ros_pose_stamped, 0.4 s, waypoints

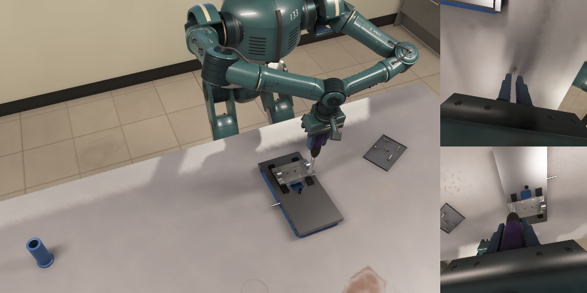R 470 -11 200, -6 1 -100, 1 -100 -1, 35. L 322 116 28, 0 0 -100, -100 7 0, 11. Base. Camera 1119 -560 1091, -62 23 -75, 35 94 0
right_pose: {position: {x: 0.4696, y: -0.0110, z: 0.1996}, orientation: {x: -1.000, y: -0.006, z: 0.028, w: 0.003}}
right_gripper: {position: 0.0345}
left_pose: {position: {x: 0.3219, y: 0.1156, z: 0.0285}, orientation: {x: 0.680, y: -0.733, z: 0.000, w: 0.003}}
left_gripper: {position: 0.0113}
base: {forward: 0.0000, left: 0.0000, turn_left: 0.000}

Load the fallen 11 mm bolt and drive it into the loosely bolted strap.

right_pose: {position: {x: 0.4685, y: -0.0117, z: 0.1962}, orientation: {x: -0.999, y: -0.006, z: 0.034, w: 0.001}}
right_gripper: {position: 0.0000}
left_pose: {position: {x: 0.3228, y: 0.1142, z: 0.0106}, orientation: {x: 0.672, y: -0.741, z: 0.000, w: 0.003}}
base: {forward: 0.0000, left: -0.0001, turn_left: 0.000}
